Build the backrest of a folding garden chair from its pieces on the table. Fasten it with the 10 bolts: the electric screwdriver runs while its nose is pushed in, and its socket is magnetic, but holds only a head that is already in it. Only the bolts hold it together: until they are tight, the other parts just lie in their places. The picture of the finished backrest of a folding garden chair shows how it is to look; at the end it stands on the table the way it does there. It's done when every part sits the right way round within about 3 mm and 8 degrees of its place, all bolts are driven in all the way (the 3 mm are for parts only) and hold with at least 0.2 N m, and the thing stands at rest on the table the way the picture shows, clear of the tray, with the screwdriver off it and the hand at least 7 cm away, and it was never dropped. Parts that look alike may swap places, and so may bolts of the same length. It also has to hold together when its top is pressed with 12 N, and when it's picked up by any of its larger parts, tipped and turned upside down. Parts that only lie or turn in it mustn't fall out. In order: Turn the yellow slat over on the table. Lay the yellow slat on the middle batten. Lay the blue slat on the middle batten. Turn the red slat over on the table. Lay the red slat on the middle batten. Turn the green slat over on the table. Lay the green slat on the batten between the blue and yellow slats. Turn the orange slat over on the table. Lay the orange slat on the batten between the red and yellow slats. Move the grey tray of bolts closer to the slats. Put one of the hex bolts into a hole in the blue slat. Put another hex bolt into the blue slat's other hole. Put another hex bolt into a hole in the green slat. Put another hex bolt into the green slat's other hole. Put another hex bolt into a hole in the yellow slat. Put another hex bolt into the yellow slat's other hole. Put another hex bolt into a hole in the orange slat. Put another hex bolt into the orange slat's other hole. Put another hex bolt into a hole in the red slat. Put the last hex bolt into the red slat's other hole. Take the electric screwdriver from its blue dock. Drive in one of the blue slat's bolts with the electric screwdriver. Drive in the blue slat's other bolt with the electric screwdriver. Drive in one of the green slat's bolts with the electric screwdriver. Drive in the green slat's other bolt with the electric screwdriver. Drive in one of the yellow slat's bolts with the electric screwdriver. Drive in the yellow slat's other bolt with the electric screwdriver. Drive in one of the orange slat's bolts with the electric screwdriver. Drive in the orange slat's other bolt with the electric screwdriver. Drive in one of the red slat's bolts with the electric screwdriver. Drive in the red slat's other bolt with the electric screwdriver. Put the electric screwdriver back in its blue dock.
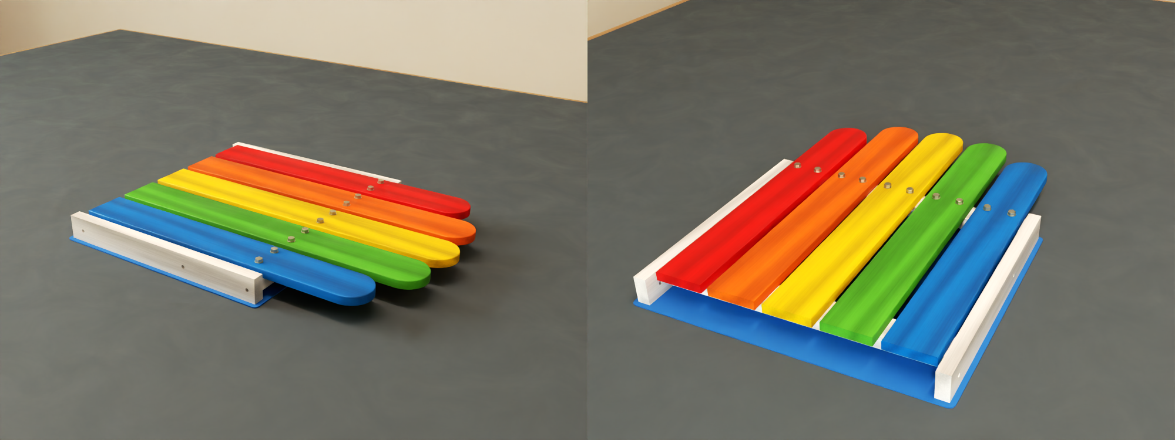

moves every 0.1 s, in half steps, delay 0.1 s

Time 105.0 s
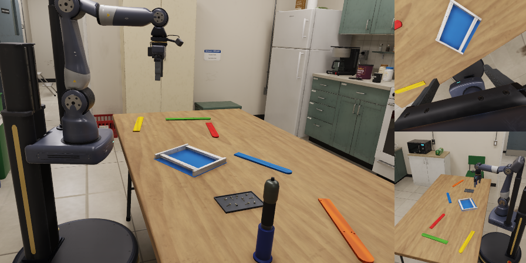C518 R463545556499600500504500400110e379478552

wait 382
R500494500
R500486500e500486500
R500482498
R498488498e500484500
hold
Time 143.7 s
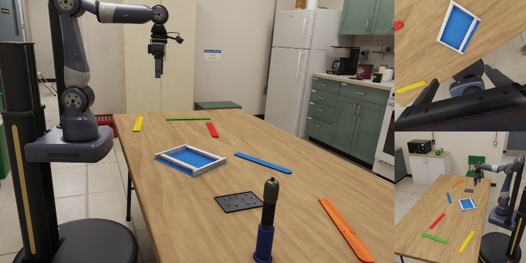C518 R463542556499600500504500400110e379476552

hold
hold
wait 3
B500501500
B497507500
R500500500 B493519500
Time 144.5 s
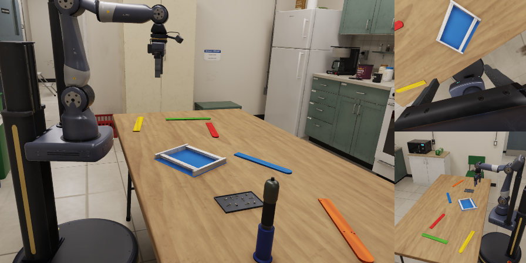C518 R463542556499600500504500400110e379475552

B488533500
B484543500
B482550500
B480555500
B480555500
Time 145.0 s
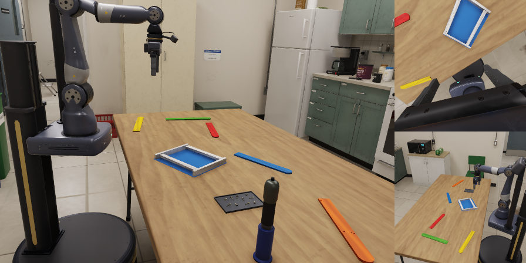C518 R455542574499600500504500400110e371475570

B482551500
B484545501
B487535501
B492523500
hold
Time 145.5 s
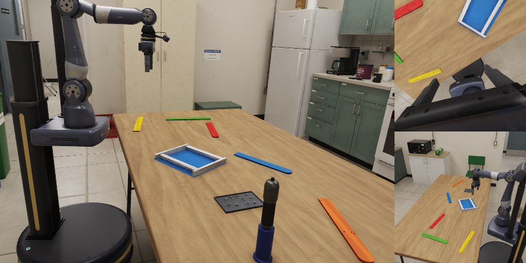C518 R444542601499600499504499400110e361475596

hold
hold
hold
hold
hold
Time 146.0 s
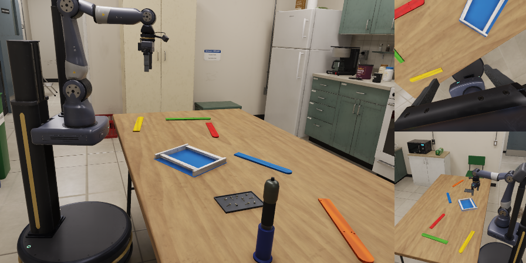C518 R444542603499600500504500400110e360475598

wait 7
R498504502500502502500
R493512507499508504500
R488528514500516510494
R480544525501526516500
R474560534503536521488
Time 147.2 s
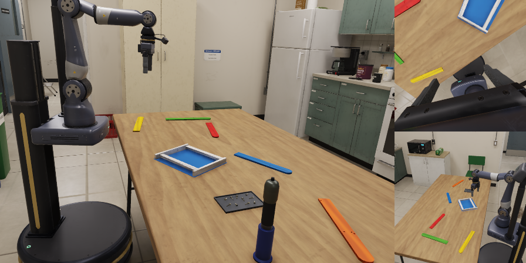C518 R442545604495600500498500400109e361475598

R467574541504544525500
R464580547508548528493
R466582551512550528500
R465582553514550526494
R466582551516550525500
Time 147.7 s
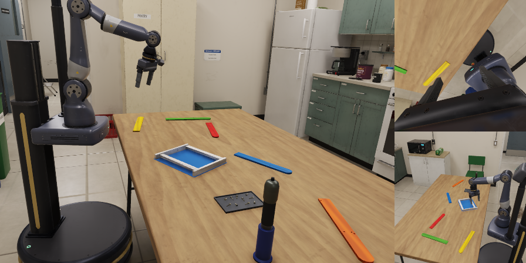C518 R434565616474596511458499409090e372476600

R468580552519548523494
R471578554521548522500
R473578555523550520493
R473578555524550518500
R475578555526548514494
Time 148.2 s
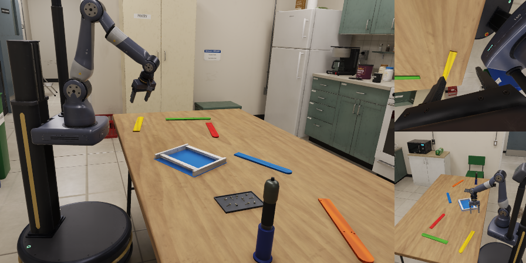C518 R426587632466584542421499438071e385479601

R475580557529550511500
R480576551527548508495
R483572542523542506500
R487570532520534503500
R493566521514524500500
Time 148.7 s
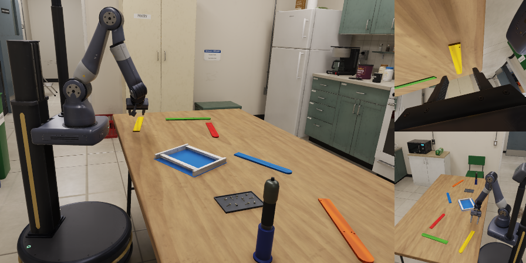C518 R420608647483567572402499478060e406488602

R496560512508514499500
R497548504
R500534500502502498503
R500520498
R500510498500500500495
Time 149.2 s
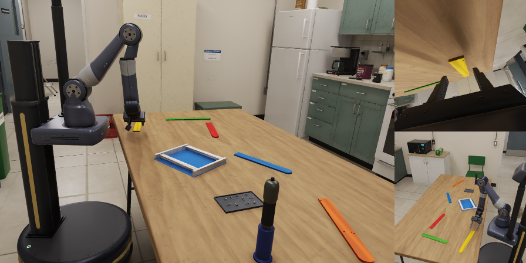C518 R419623650492561579400500490063e425503604

hold
hold
hold
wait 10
R498500500500500500503
R498502500
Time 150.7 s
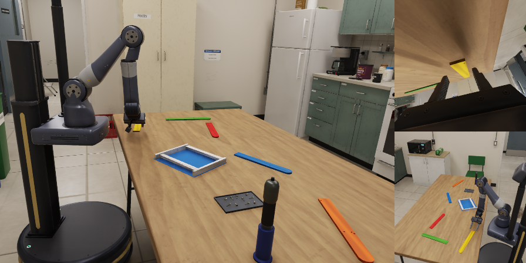C518 R419625650492561579400500490058e426504604

R498506502500500500496
R499508504
R497508504500500500493
R497508504
R497508504
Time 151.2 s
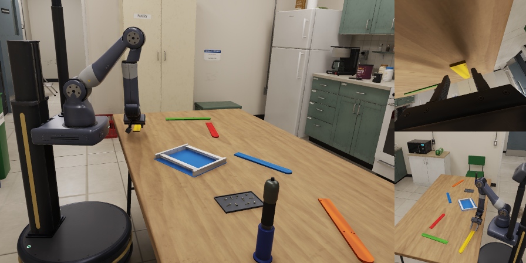C518 R419626651492561579400500490053e428506605

R497508504
R498510502
R498510500
R498510500
R498508500
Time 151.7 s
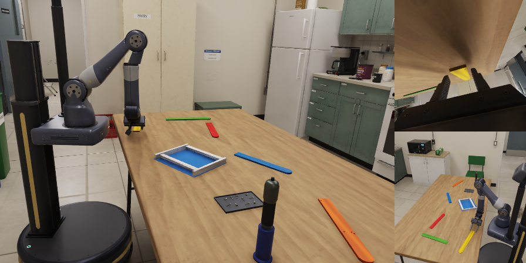C518 R418629651492561579400499490053e430509606

R498510500
R500510500
R500510498
R498500500500500500460
R500498500500500500460
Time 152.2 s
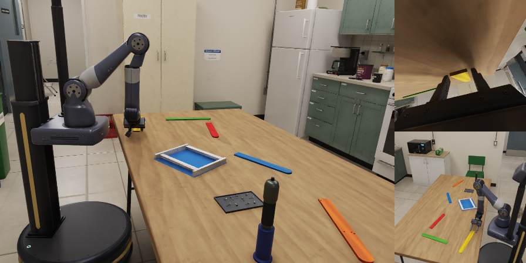C518 R418631652492561579400500490053e432512606

R500500500500500500460
R498500498500500500460
hold
hold
hold
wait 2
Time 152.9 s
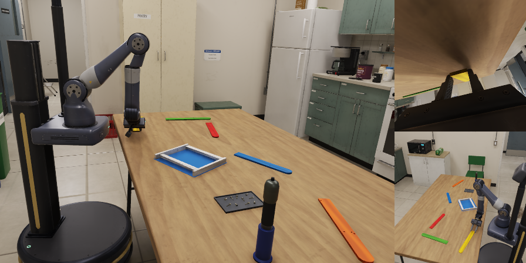C518 R418631652492561579400500490037e432512606

R498496498
R498492498
R500480500498500500500
R502466502494498499500
R501448504490496498500
R503430505484494498500
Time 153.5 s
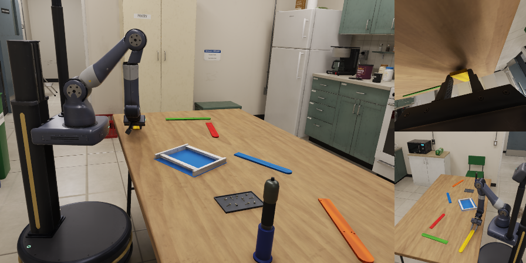C518 R418627652492563577401500490037e427506607

R507414505478490497500
R507406505474488496500
R509402507470488495500
R511402508468488495500
R511402508465486492500
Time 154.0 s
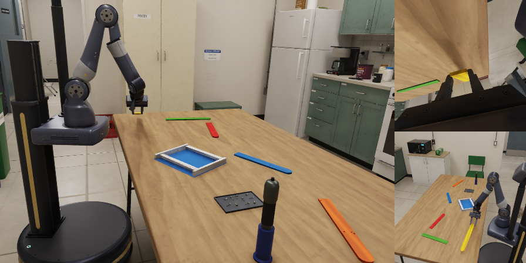C518 R420604653488579560402500480037e392482608

R511402508461484490500
R513400508457484487500
R517402507456484485500
R519404509452480482500
R519404509447478477500
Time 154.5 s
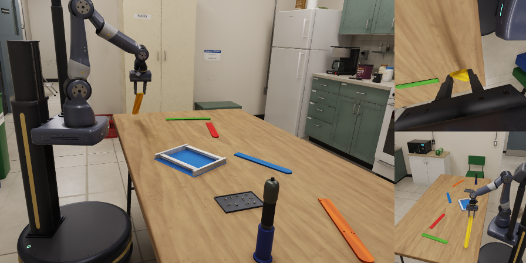C518 R424577656491597523406500465037e368476604

R521414509444478473500
R524424512439474466500
R528452513435472461500
R528482515436474458500
R524510516444480459500
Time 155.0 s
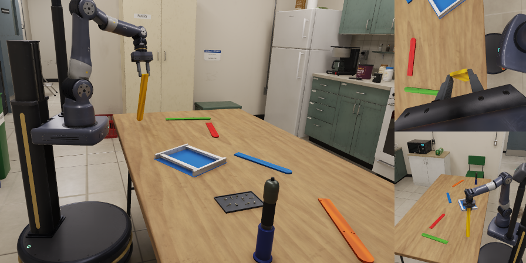C518 R430556659520593470417500445037e370477612

R513526518455486465500
R500530524468492475500
R485526530482498485500
R474522534491500493500
R465518541
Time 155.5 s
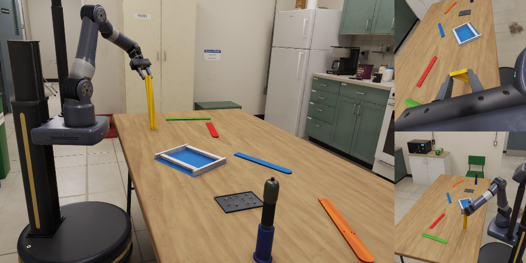C518 R432561666548566442423500436037e374483631

R458518548
R453522553502500502500
R446528560505500507500
R441534564511500510500
R437544567514500512500
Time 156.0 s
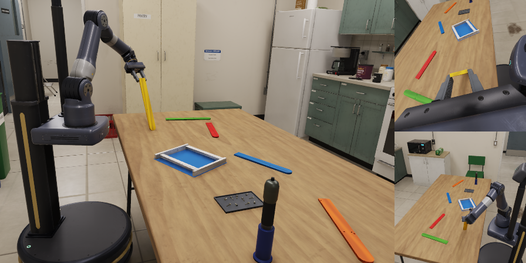C518 R421567680549565441423499436038e372488643

R437554569520500515500
R439560567523500520500
R441568568525500522500
R446574562527500522500
R449578557529500523500
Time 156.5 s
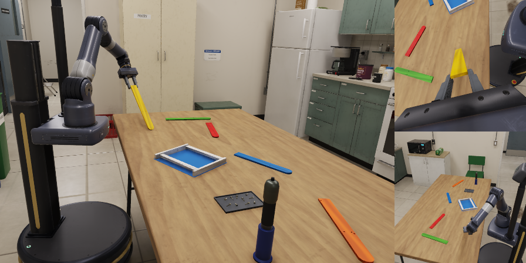C518 R404582699538580454423499436038e369494653

R456582550529500525500
R460590546527500524500
R466590539527500522500
R471588532527500520500
R478580523523500520500
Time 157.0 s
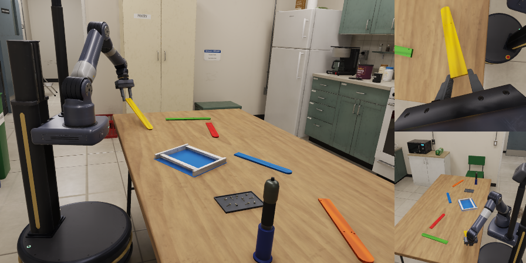C518 R392605713520595475423499436037e369500660

R483572518520500517500
R490562513516500515500
R495552507514500512500
R497542504513500510500
R498532502511500508500
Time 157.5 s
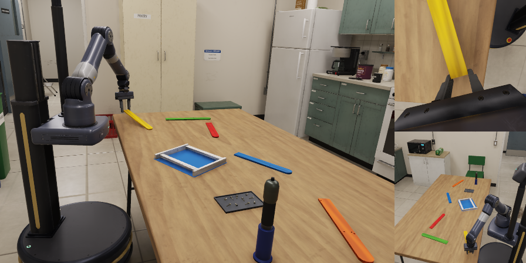C518 R388624718506599491424499436037e372506665

R498528500507500505500
R498524500507500505500
R500518500505500505500
R500514498504500503500
R498510498504500503500
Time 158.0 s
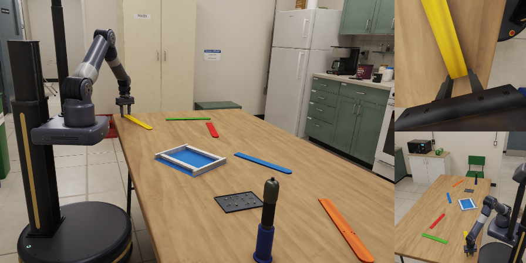C518 R387632719501600498423499436037e375508667

R498506498
hold
hold
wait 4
R500502500500500500515
hold
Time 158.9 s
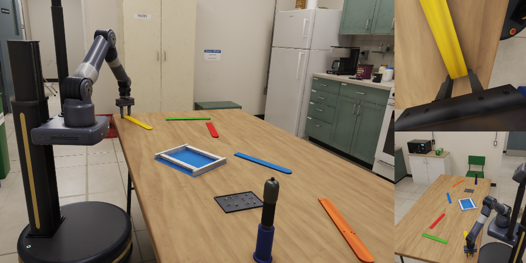C518 R387633719500600499424500436037e375509667

hold
hold
R502500498
R502494498
R502486498500498502500
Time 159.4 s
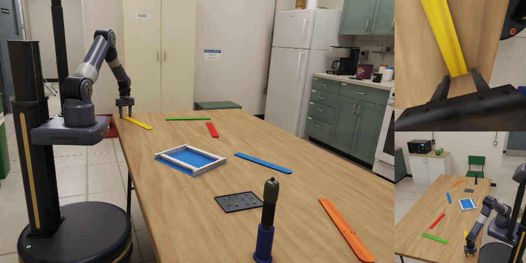C518 R387633719500600500424500435052e375509667

R503474496500492502500
R505468493500482500500
R508468487500466500500
R513476480500448500504
R520486475498432500500
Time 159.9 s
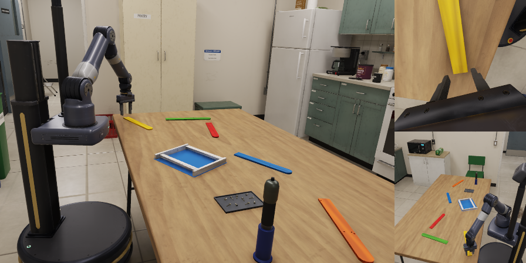C518 R389627717499600499438499422052e375505664

R523494471498420500500
R523498469500414500500
R525498470500414502500
R525498471500416502500
R523498471500418500503
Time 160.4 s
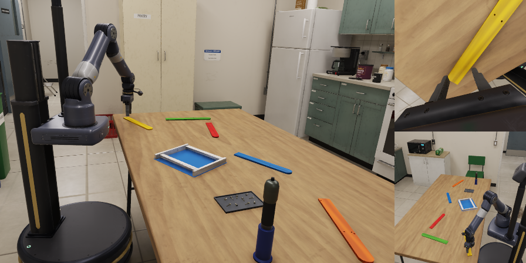C518 R395625710499600498510498400056e378502659

R523498469500416500500
R525498471500416500500
R525498471500416500496
R525498470500416500497
R523498469500416500500
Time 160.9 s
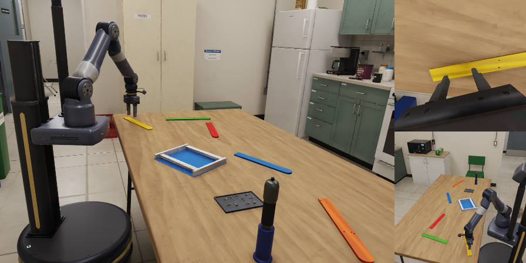C518 R402625702500600498578499438055e382499656

R523498471500416500500
R523498471500418500500
R525498471500418500500
R525496471500418500500
R525496471500420500504
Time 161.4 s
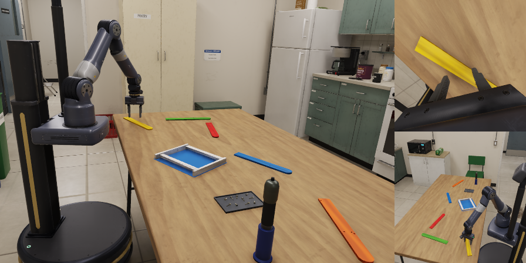C518 R408625694500600499599500512056e386497652

R520498475502426500500
R518500478502438500500
R513498484500458500500
R508498489500474500500
hold
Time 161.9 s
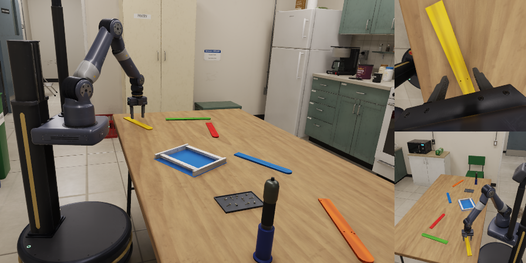C518 R413624689500600499578501562060e389496648

R498500498500498498503
hold
R500498498500500500495
R500498498
hold
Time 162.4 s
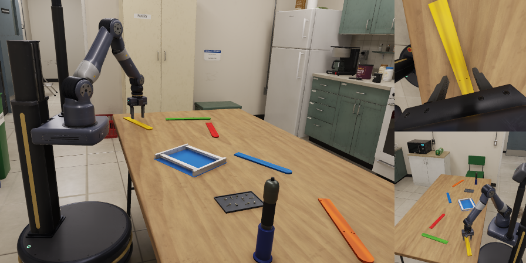C518 R413625688500600500576500565058e389496648

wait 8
R500500500500500500496
R500508500
R498518498500500500493
R498526498
R500528500
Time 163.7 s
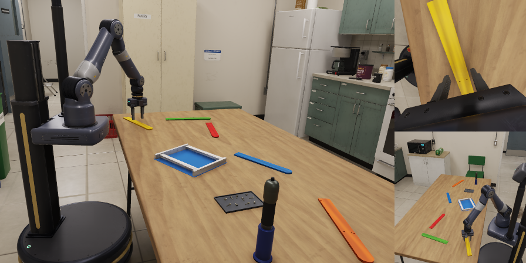C518 R413627689500600499576501565049e389497649

R500524500
R500518500
R498512498
R498506498500500500503
hold
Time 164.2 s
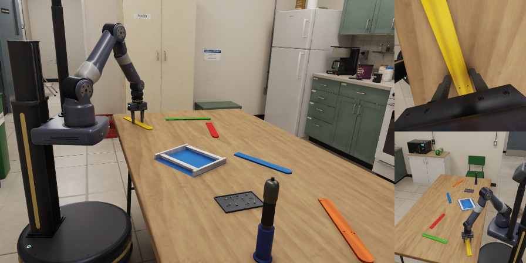C518 R413633689500600499576501565049e391501653

R500500500500500500497
R500498500500500500477
hold
hold
hold
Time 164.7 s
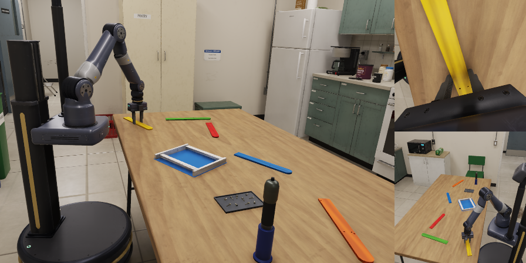C518 R413633689500600499576501565038e391501653

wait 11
R500492498
R500480498
R498468498
R501458496500502500500
R506452491500508500500
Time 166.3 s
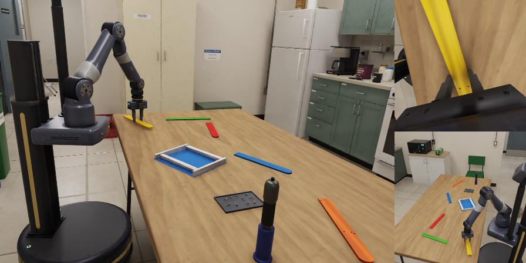C518 R413629689500600499576501565037e390499651

R514454478498520502500
R527464458495540503500
R540476439493560503500
R552486427491578503500
R559494418490588502500
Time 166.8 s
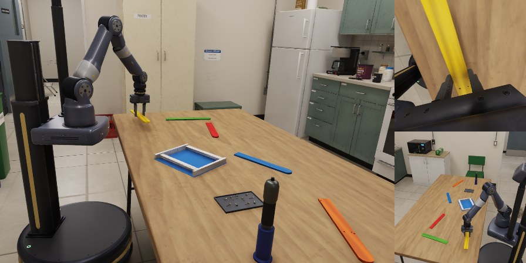C518 R419619680498600497592503539037e391492641

R562496415490592502500
R560494416490592502500
R562494415488594500500
R564496417488592498500
R564496415490594498500
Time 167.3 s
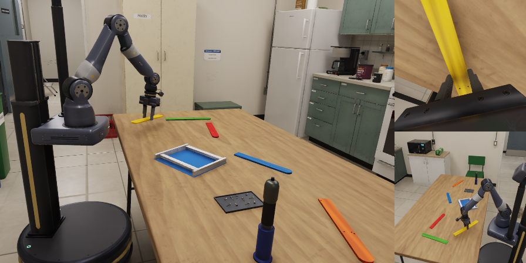C518 R435618658490599492589505454037e401492631

R560496416490594498500
R562494415490594498500
R564494415490592498500
R564496415488592496500
R562496415488590496500
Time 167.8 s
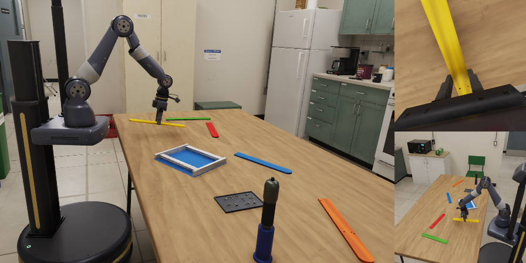C518 R452617635484599494519498402037e411494618

R562496415490590496500
R564496415490588496500
R564496415490586496500
R564496413491586494500
R564498415491586494500
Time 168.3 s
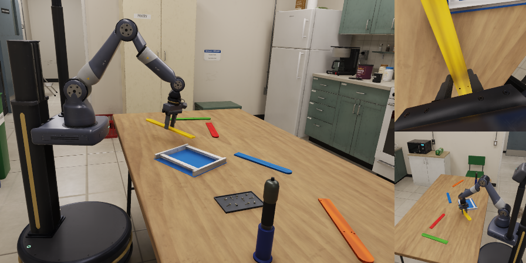C518 R470616612484599499439489422037e420498605

R566496415491584494500
R564496417491580494500
R566494415491582493500
R566494417491582493500
R566496417493580491500
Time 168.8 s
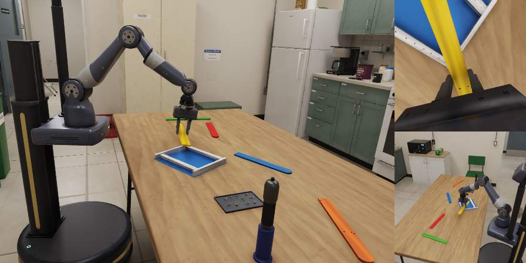C518 R488615588489599501401489490037e427506593

R566496415493578491500
R561496422495570491500
R551504435495560491500
R536514451497546493500
R523524469499528496500
